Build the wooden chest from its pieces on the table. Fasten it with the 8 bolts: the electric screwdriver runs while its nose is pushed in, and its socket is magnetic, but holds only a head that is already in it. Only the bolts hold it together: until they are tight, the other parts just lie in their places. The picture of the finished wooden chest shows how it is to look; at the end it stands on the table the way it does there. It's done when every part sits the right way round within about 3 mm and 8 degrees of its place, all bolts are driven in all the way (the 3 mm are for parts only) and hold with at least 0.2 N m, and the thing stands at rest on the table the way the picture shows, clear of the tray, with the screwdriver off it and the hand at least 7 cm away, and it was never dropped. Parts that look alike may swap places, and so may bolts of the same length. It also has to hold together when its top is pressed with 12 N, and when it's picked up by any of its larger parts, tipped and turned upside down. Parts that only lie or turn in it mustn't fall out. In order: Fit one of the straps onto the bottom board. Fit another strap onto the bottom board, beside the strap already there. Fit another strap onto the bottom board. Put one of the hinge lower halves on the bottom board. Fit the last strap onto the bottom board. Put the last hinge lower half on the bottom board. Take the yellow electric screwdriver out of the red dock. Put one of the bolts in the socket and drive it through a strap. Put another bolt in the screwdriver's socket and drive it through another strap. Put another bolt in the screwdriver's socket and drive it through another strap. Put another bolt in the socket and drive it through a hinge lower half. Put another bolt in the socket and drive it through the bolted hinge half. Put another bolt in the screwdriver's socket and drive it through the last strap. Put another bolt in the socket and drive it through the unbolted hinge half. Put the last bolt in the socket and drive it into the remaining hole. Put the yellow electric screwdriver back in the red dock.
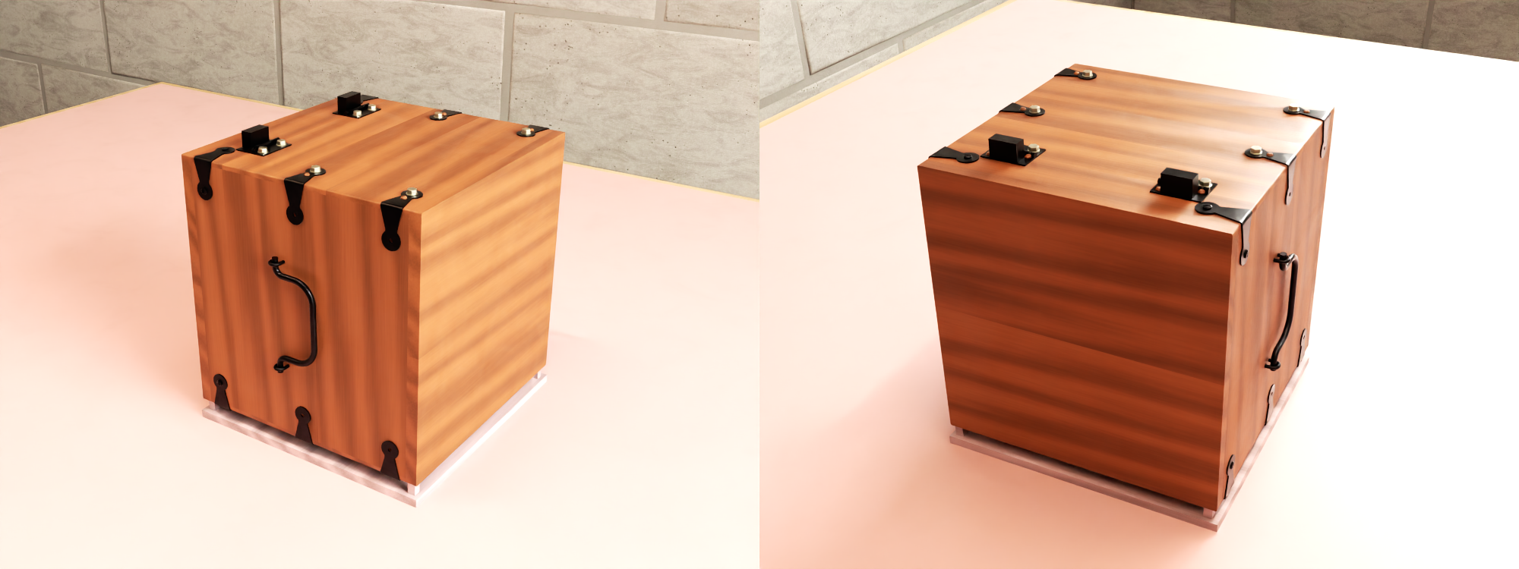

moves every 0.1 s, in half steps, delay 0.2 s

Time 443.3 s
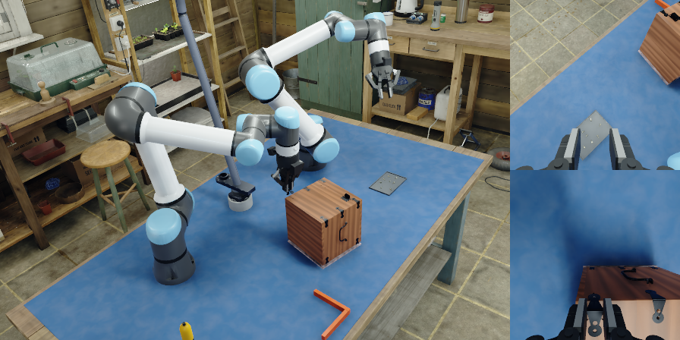C532 R506733588496599512581496559014 L606692668506583445400502491026

R500518497
R500514497
R502510499
hold
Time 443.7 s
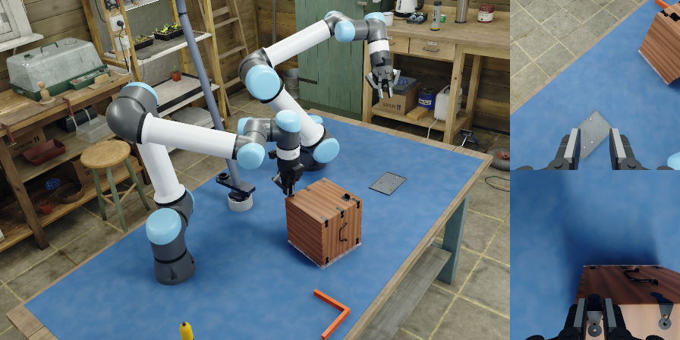C532 R507737588496599511581497559014 L606692668506583445400502491026

R500502500
hold
hold
hold
hold
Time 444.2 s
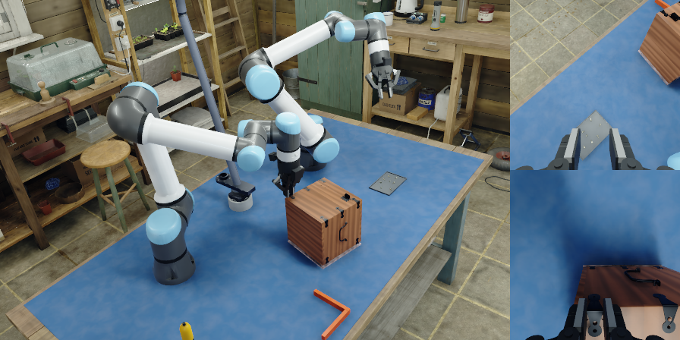C532 R507738588496599511581497559014 L606692668506583445400502491026

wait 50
R500502500
R500502500500500500514
R500502500500500500508
hold
hold
hold
hold
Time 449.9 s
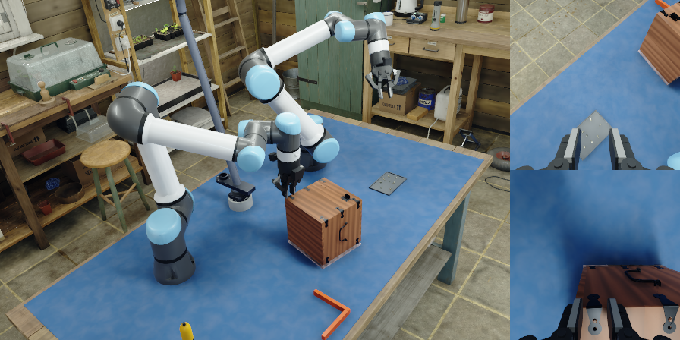C532 R507738588496599511581497559023 L606692668506583445400502491026

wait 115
R500496500
R502488499
R500480493500502500500
R497474482500506500536
R493474465498512501500
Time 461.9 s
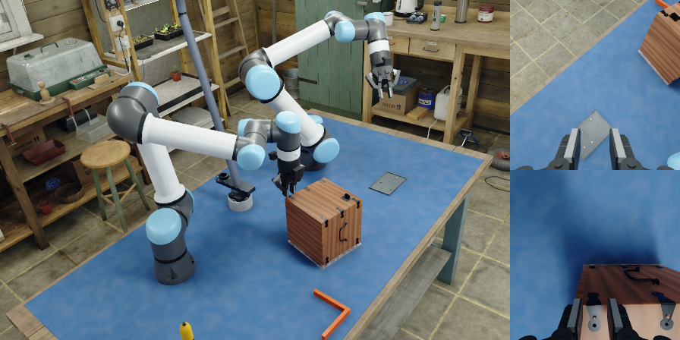C532 R507736587496599511581497559023 L606692668506583445400502491026

R490480444497518502500
R486490420497526502500
R484498404497530502500
R485504398497532502500
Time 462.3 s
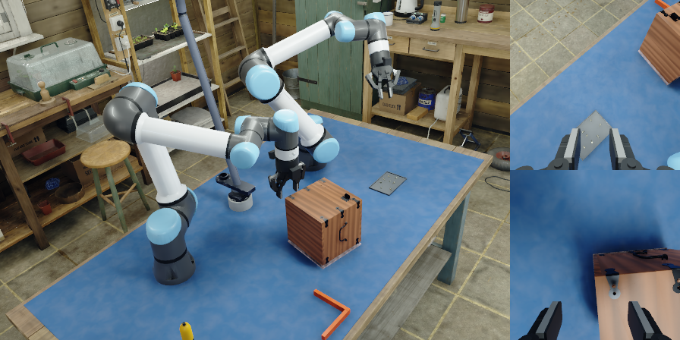C532 R505732578497599510587498550059 L606692668506583445400502491026

R485504398497532502500
R484506397495532504500
R485506398495534504500
R483506399495534504500
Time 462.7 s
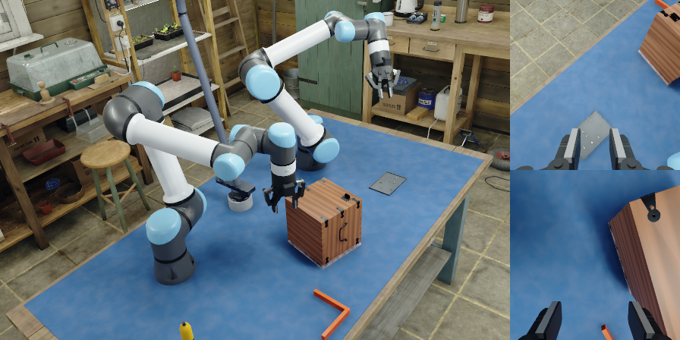C532 R502732556497599510596500527058 L606692668506583445400502491026

R482508398495532504500
R484512397494532502500
R485514398496532501500
R484514397497534502500
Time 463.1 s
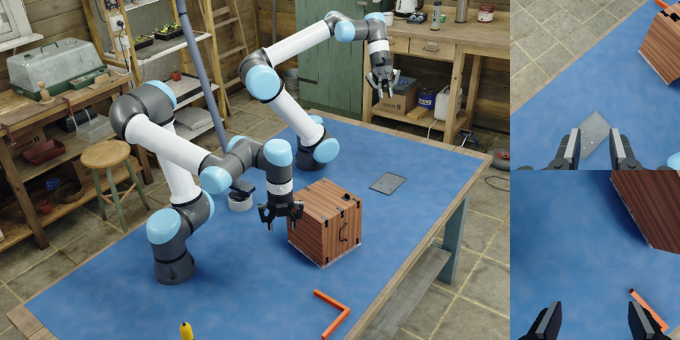C532 R498734534497600508600502503058 L606692668506583445400502491026

R484514394495534504500
R485516398494532502500
R485520398496534501500
R485522398496534501500
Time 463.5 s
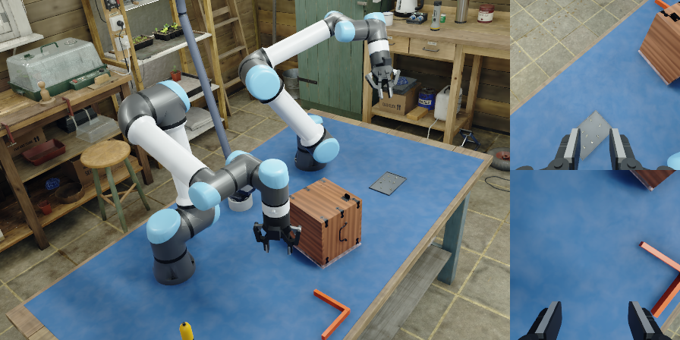C532 R494737511498600507597504478058 L606692668506583445400502491026

R485524398496532501500
R486528400496532501500
R485532401496532501500
R485534401496534501500
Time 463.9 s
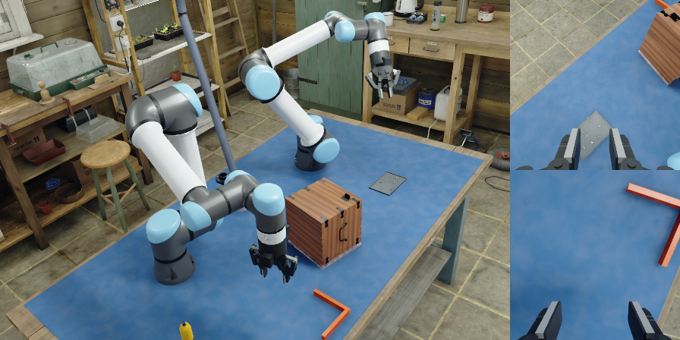C532 R491742489499600506589504454058 L606692668506583445400502491026

R487536404496534501500
R488542406496534501500
R488546409496532501500
R486552410496532501500
